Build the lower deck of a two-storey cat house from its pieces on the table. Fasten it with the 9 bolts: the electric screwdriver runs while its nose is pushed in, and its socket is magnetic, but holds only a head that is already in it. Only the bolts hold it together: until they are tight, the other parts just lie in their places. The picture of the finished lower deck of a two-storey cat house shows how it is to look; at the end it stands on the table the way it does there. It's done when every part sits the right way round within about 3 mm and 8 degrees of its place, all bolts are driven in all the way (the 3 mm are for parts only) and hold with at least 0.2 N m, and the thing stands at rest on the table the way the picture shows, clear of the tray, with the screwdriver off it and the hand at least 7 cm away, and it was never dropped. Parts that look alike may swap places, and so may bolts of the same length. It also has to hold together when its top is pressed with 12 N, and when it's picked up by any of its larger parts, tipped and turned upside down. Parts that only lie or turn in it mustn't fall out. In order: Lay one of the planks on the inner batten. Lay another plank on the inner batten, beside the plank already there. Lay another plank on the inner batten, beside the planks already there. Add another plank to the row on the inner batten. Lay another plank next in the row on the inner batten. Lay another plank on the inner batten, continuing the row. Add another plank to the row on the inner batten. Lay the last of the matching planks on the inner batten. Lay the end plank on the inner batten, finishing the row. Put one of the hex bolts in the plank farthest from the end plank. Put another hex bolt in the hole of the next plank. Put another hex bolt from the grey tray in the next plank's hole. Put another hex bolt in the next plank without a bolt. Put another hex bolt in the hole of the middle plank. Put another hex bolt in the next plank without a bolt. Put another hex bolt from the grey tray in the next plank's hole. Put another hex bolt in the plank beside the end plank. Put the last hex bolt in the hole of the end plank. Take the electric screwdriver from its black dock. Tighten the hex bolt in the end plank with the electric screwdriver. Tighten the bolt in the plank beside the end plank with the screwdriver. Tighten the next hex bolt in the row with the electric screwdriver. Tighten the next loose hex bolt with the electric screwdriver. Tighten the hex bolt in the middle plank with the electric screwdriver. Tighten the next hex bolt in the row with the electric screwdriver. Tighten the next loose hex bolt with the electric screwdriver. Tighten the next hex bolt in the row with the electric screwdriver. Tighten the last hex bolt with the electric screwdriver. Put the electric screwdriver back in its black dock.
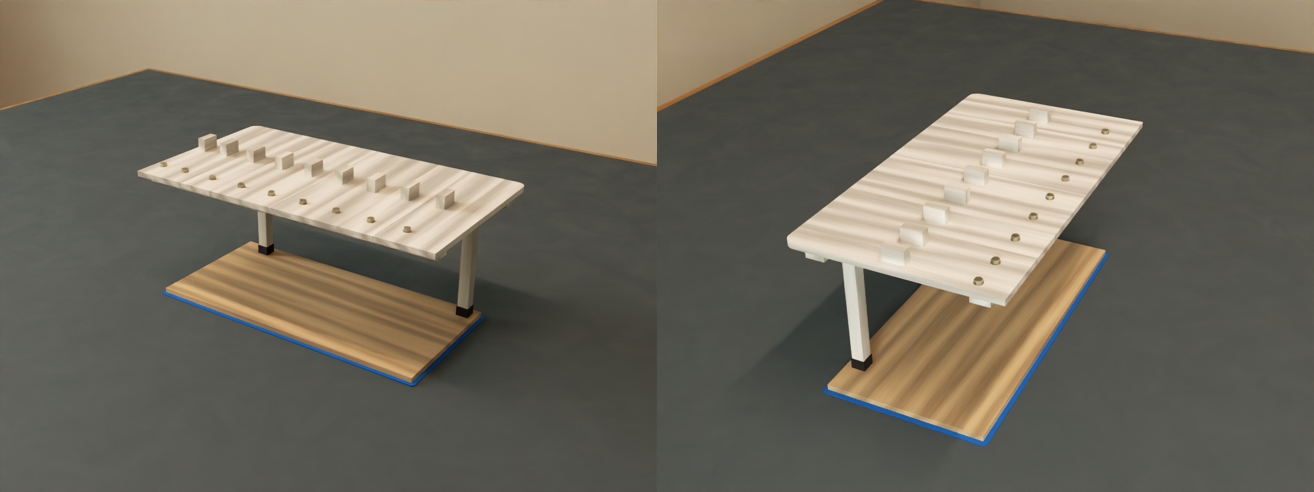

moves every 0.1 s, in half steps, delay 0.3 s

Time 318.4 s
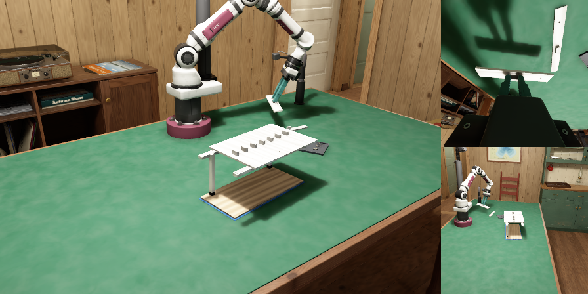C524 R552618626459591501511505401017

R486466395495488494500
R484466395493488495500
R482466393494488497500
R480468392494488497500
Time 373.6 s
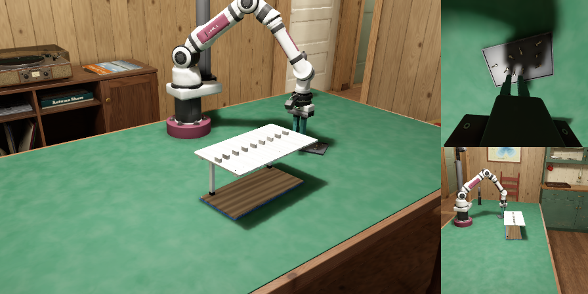C524 R567638563500600499571499429013

R500506502
R500506500
R500506500
R500506500
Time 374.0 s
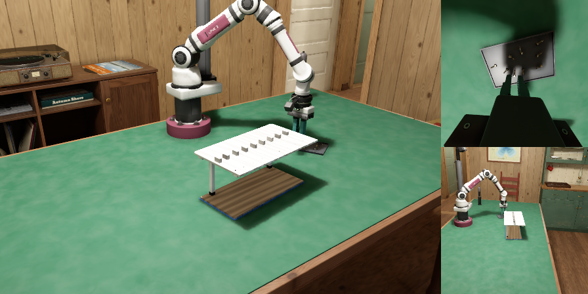C524 R566639563500600499571500429013

R500504500
hold
R500500500500502500487
hold
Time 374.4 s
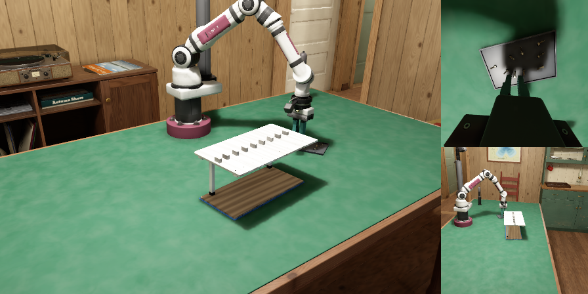C524 R566641563500600499571500429013

hold
hold
hold
hold
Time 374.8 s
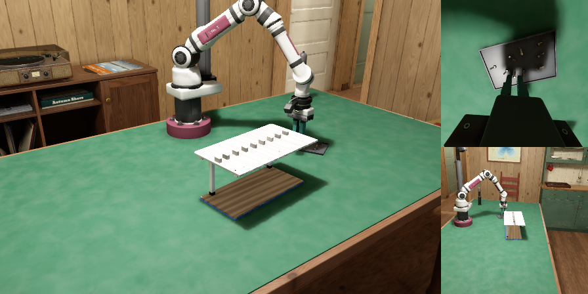C524 R566641563500600499570499429007

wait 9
R500496500
R500480500
R499462494500496504500
R495448474495488513500
R491442453489480523500
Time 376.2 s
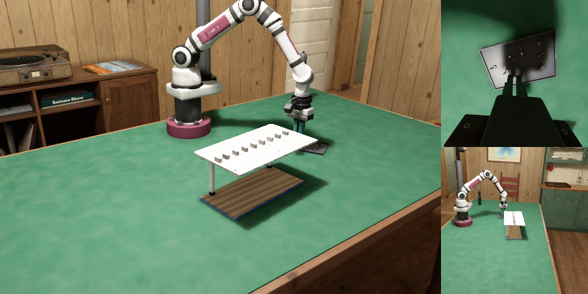C524 R566640563500600499570500429006

R489438437481476532500
R486436429474476537500
R485434423468476538500
R485430417464478538500
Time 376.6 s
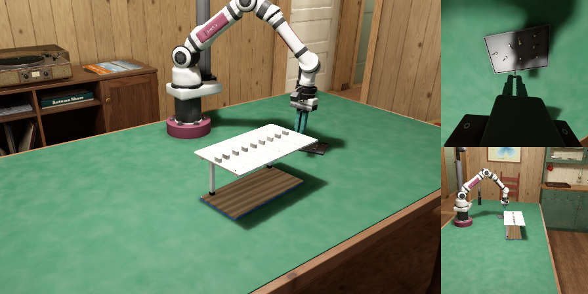C524 R565629556490599494577504436006

R485430415460482539500
R484432413456484539500
R487436415452488536500
R488442415449492532500
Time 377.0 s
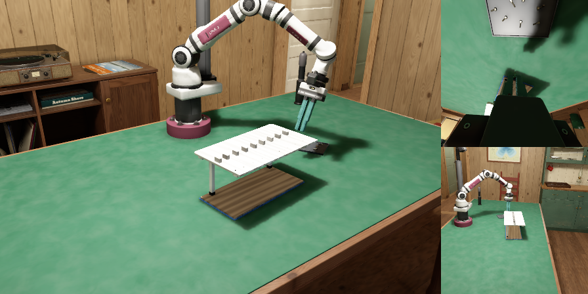C524 R562613538465588468584514448006

R490454415445494528500
R490466413441496527500
R490478415438498521500
R491486419439500517500
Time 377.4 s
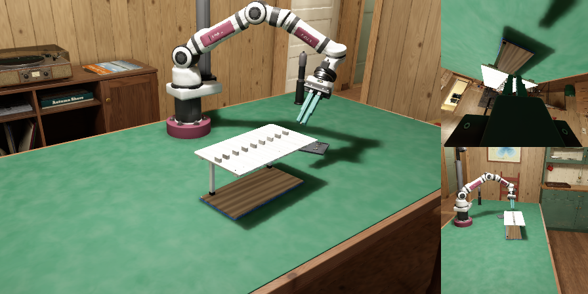C524 R559602520450562439584516448006

R494496432447500510500
R496506448456500507500
R499518470474498503500
R501526490
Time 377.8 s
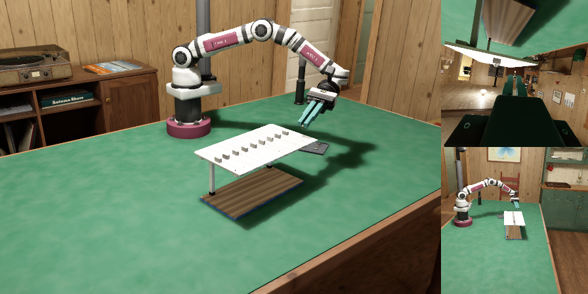C524 R557598506444531423582507443006

R500518500
R500508500
hold
hold
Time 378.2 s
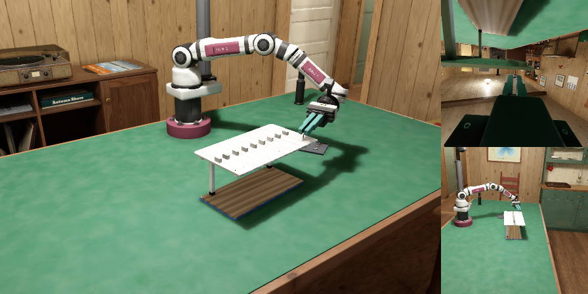C524 R557602501444518419582499443006

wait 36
R500502502
R500504502502500500500
R500506500
R500506500
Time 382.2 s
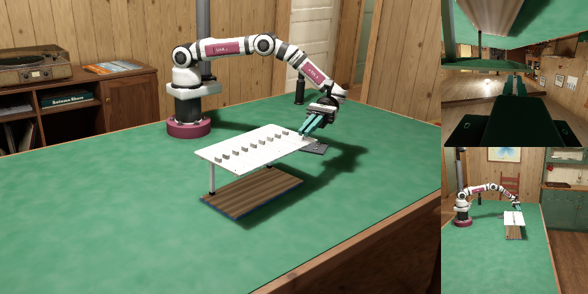C524 R557602501444518419582499443006

R500506500
R500504500
R500504500
R500504500
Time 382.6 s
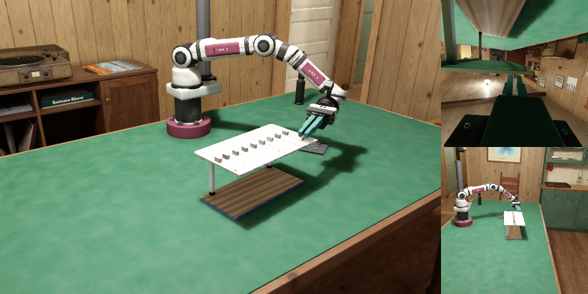C524 R557604501444519419582500443006

hold
hold
hold
hold
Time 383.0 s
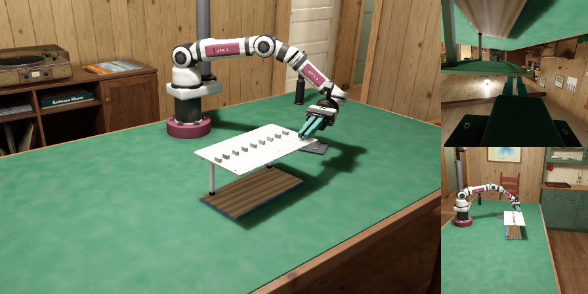C524 R557604501444519419582500443006

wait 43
R500504500
R500504500500500500514
R500502500500500500506
hold
hold
hold
hold
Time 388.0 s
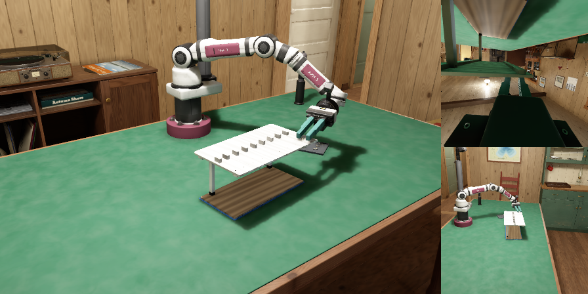C524 R557605501444519419582500443020

R500496504
R506482513504500500500
R511476529516500500500
R513488549538500502500
R515502567557500502500
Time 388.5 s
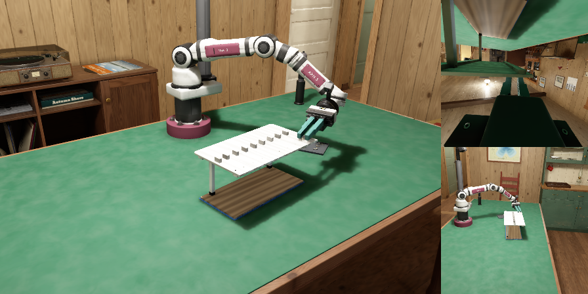C524 R557605501444519419582500443012

R519510578564498499500
R521516584568496494500
R524524588567496490500
R524532590567496485500
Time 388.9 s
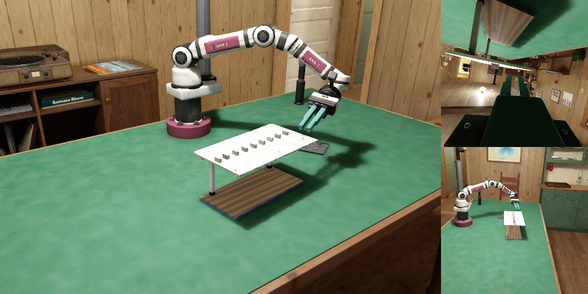C524 R559602510445537425583514445012

R524542592564498479500
R524550590561500473500
R526556590557500470500
R528556587551502466500
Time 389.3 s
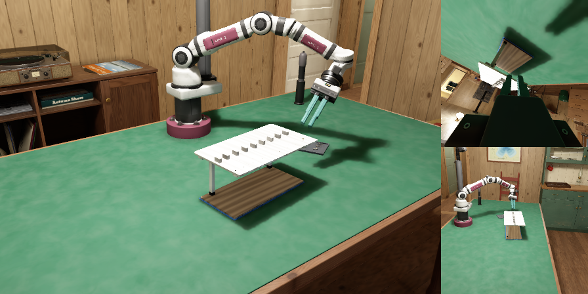C524 R564607528450570449586531459012

R528556585546504465500
R527556583542506461500
R527556581536510460500
R527552576530512462500
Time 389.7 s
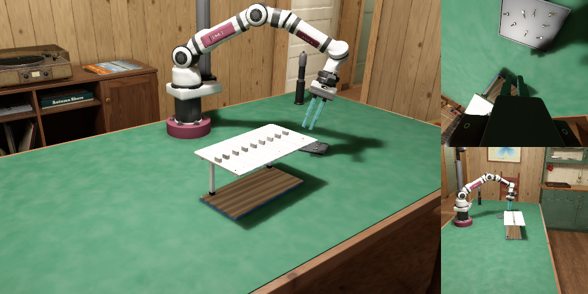C524 R570617547467592480592526471012

R525548564525512467500
R519542546517510474500
R511538527
R503532512
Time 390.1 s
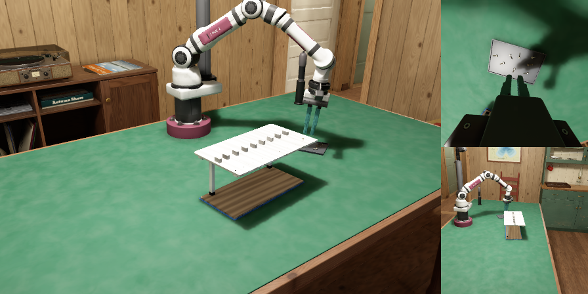C524 R576630565495600507595507470012

hold
R500506500
hold
hold
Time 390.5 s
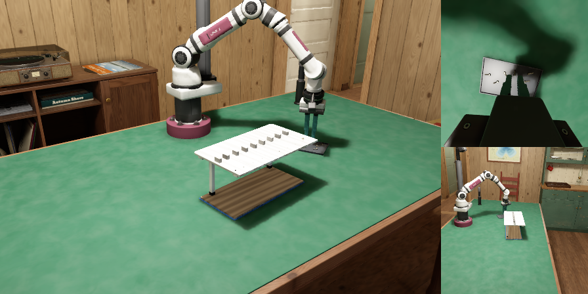C524 R578637570504599512594500467012

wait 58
R500500500500500500503
R500502500
R500504500500502500500
R500506500500502500496
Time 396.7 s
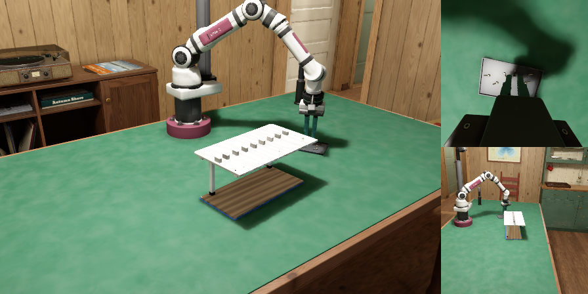C524 R578638570504599513594500467012

R500506502
R500508502
R500508500
R502508500
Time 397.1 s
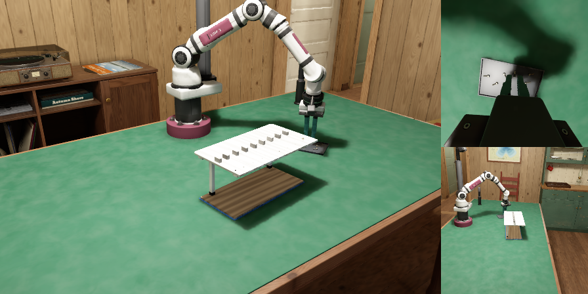C524 R578639570504599513594500466011

R502506500
R500504502
R500504502
hold
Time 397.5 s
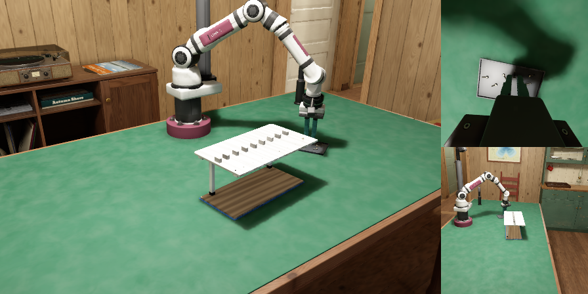C524 R578640570504599513594500466011

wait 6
R500500500500500500489
hold
hold
hold
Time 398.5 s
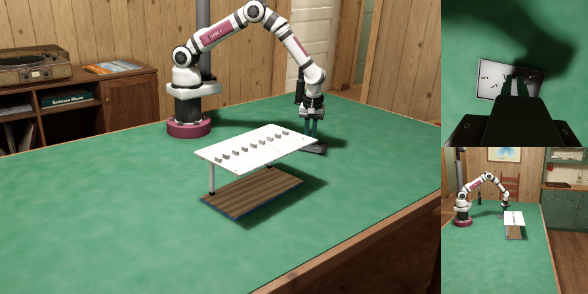C524 R578641570504599513594500466011

hold
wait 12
R500488498
R498468496
R489448475495496509500
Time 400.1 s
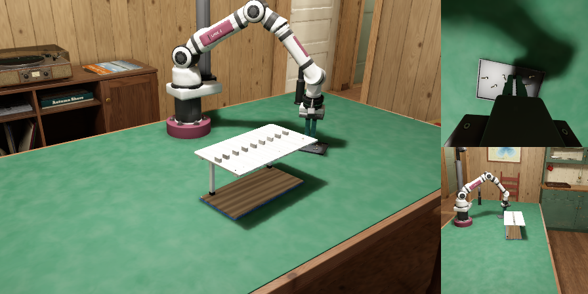C524 R578641570504599513594500466006

R478438446488490519500
R467434421481488530500
R464432409474488535500
R463432405466492536500
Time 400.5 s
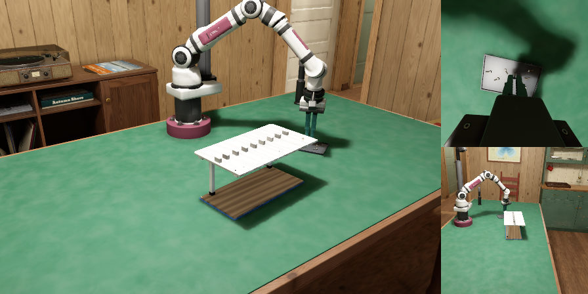C524 R577633567501599510595502468006

R463432403462496536500
R465432401458500537500
R465434399454502535500
R464438397447506532500
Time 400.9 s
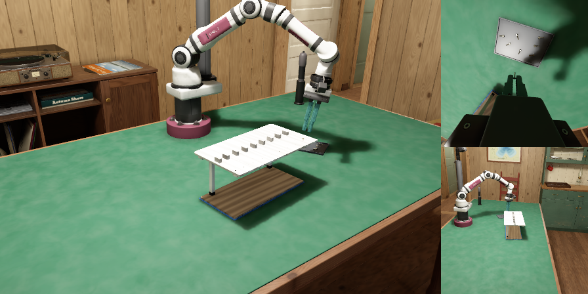C524 R570619549478597492594519473006

R464442395441510529500
R464454397439514527500
R465468401436516523500
R467480403436518517500
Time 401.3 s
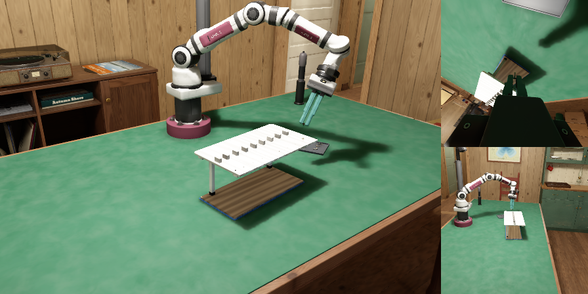C524 R562606528456582463588529462006

R469486405435518511500
R473492417438516507500
R476500430446514504500
R485512453464510502500
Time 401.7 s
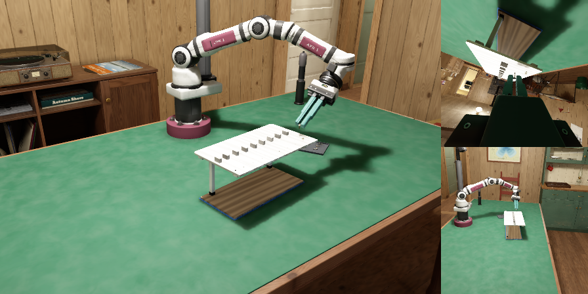C524 R554599506439550439576517438006

R494526479482504500500
R499526494
hold
hold
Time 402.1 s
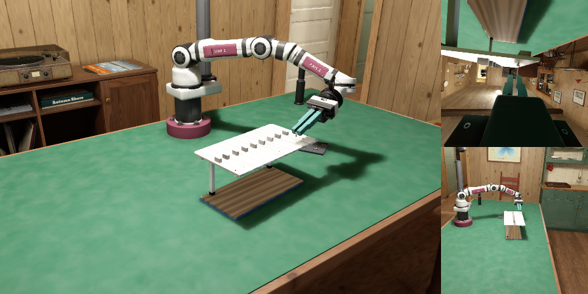C524 R551601496433532433571500429006

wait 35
R500502500
R500506500500500498500
R500506500
R500506500
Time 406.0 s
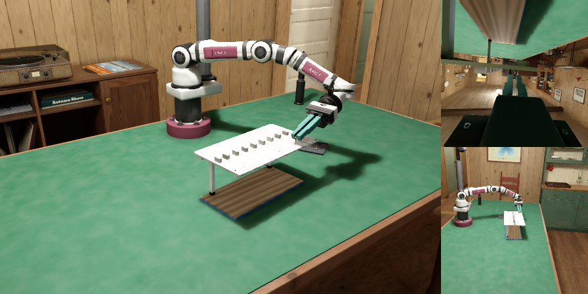C524 R551603495433531432571500430006

R500506500
R500506498
R500504498
R498504500
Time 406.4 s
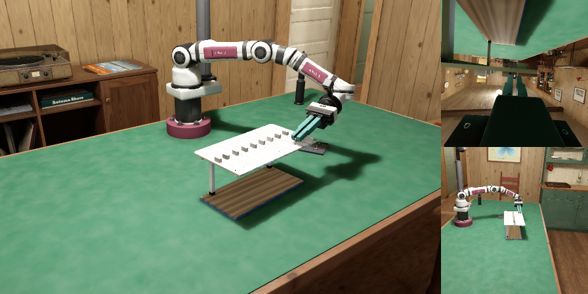C524 R551604495434532432571499430006

R500504500
R500502500
hold
hold
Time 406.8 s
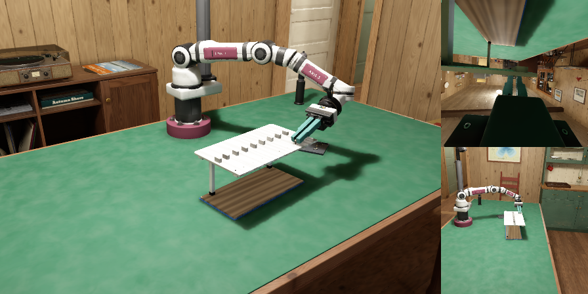C524 R551605495434532432571499430006

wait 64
R500502500
R500502500500500500514
R500502500500500500506
hold
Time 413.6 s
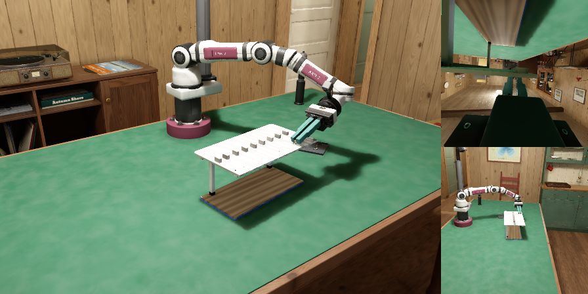C524 R551605495434532432571499430006

hold
hold
hold
R502492502
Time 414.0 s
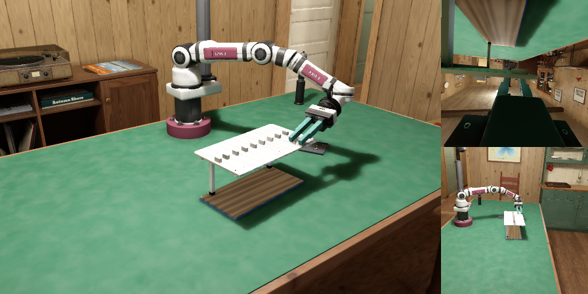C524 R551606495434532432571499430019

R507474509
R517470528507500491500
R527486557517496476500
R535502583526496461500
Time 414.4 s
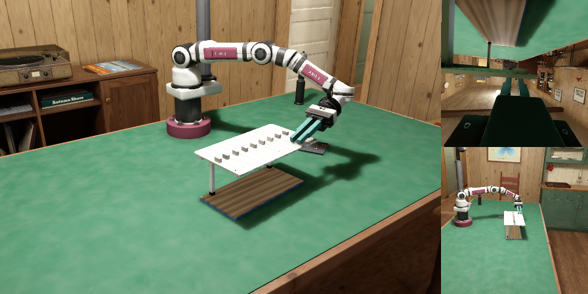C524 R551605495434532432571499430012

R539510596531502452500
R542512602532508446500
R544512602534516444500
R543514598534524444500
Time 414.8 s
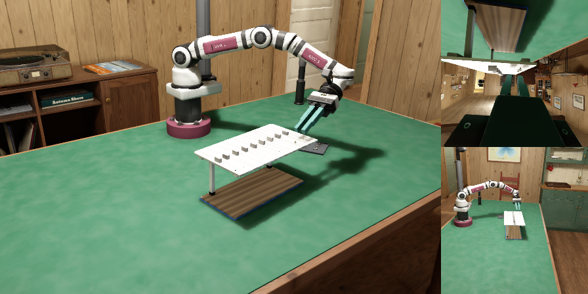C524 R556602506441548435572495431012

R543520594532530444500
R540526592530534446500
R540532588529538451500
R538540586529542453500
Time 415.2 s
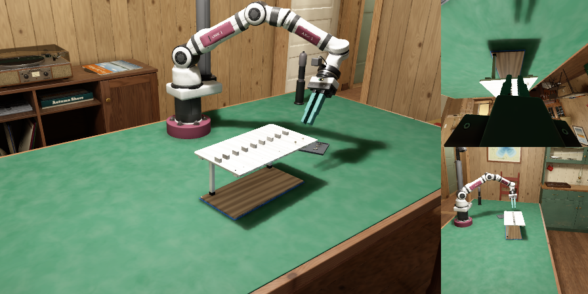C524 R566605529464582456559484421012

R538554584527546455500
R535566581525548457500
R532578575524548461500
R529582565520544466500
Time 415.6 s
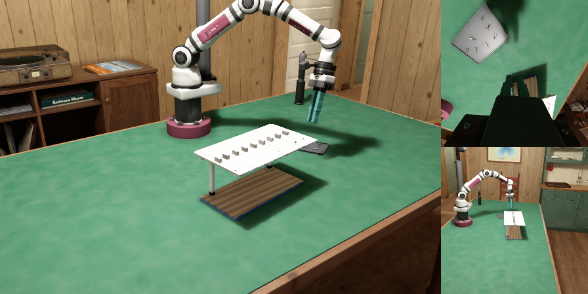C524 R573611545483596477533483407012

R526578553517540472500
R518566536514530480500
R512550517
R507534505
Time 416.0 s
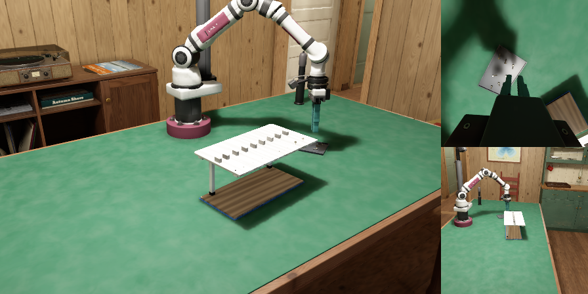C524 R579626560505600493497493400012

R502518502
R500506500500500498500
hold
hold
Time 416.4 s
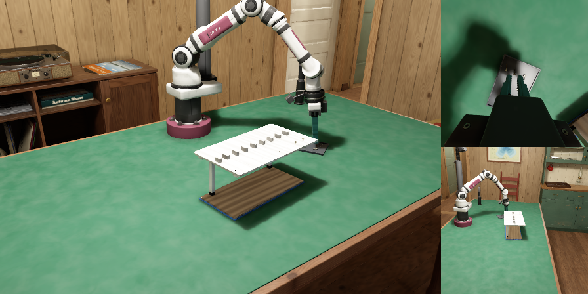C524 R582637565513599498484500401012

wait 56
R500500500500500500503
R502502498
R502504498
R502506498500500500496
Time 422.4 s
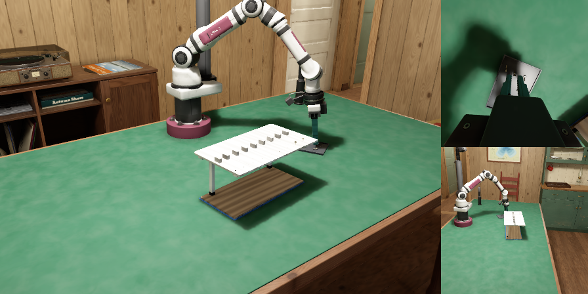C524 R582638565514599498484500401012

R502508500
R502508500
R502508500500500500506
R500506500500500500515
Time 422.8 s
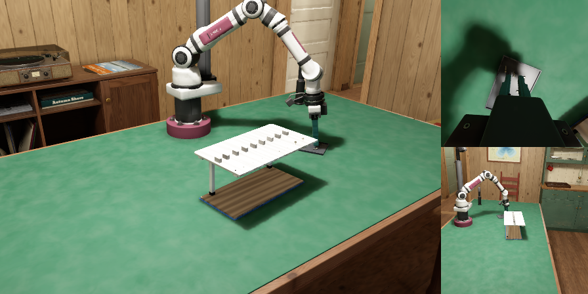C524 R583639564514599498484500401015

R500506500
hold
R500504502500500500487
hold
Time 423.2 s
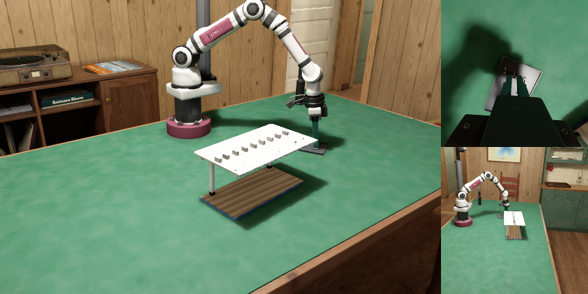C524 R583640564514599498484500401017

hold
hold
hold
hold
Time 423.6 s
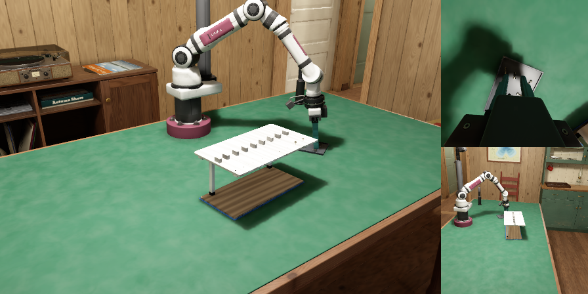C524 R583641565514599498484500401018

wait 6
R500500500500500500489
hold
hold
hold
hold
hold
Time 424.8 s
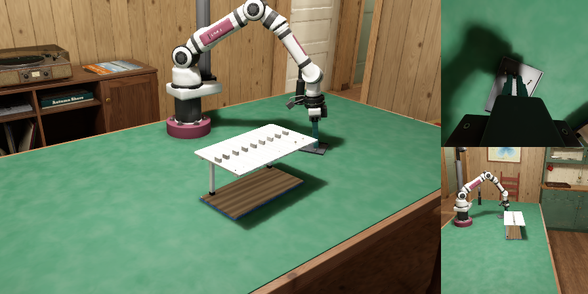C524 R583641565514599498484500401006

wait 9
R500490498
R496470498
R488452483495488509500
R475442455488470519500
R464438430483456530500
R458436416478450537500
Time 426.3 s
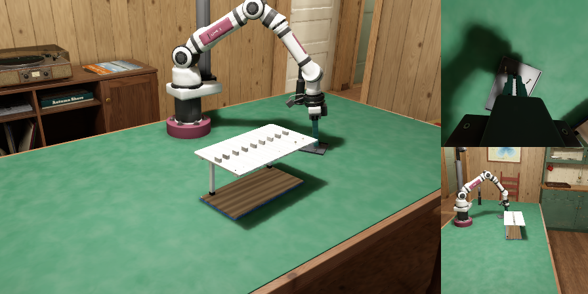C524 R583638564514599498484500401006

R456436410474452541500
R456436408475454543500
R453436407473458547500
R453436405471462549500
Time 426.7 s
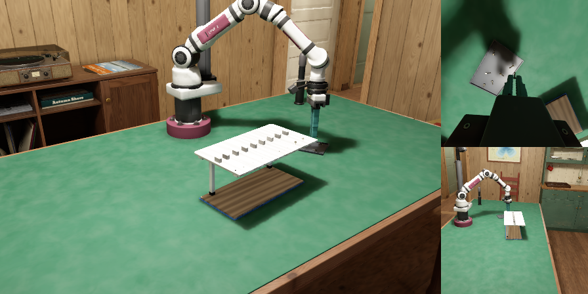C524 R576625553498599490512490401006

R453438401471464549500
R451440399472468551500
R448448397470474554500
R448456395468480556500
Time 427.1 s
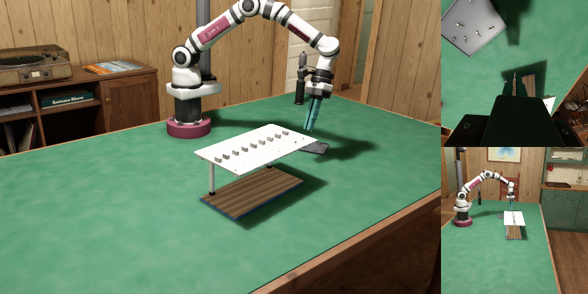C524 R567612534474591469546483413006

R448468393466486556500
R446480393466490554500
R451490403469496550500
R460496416472500541500
